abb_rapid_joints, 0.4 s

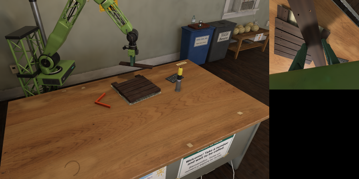R joints 0 32 110 -1 38 12, 782 0 171, 0 -1 -100, 20 98 -1, 47. Torso joints 569. Base. Camera 927 -1421 876, -8 83 -56, 100 9 -1
MoveAbsJ [-0.1,32.1,110.4,-0.5,37.7,12.3], vmax, fine, tool0;
g_MoveTo 46.7;
Set_torso [569.4];
Set_base [0.0,0.0,0.0];

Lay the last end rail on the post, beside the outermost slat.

MoveAbsJ [1.4,32.3,115.9,-1.3,31.9,-11.7], vmax, fine, tool0;
g_MoveTo 37.2;
Set_base [0.1,0.2,0.0];
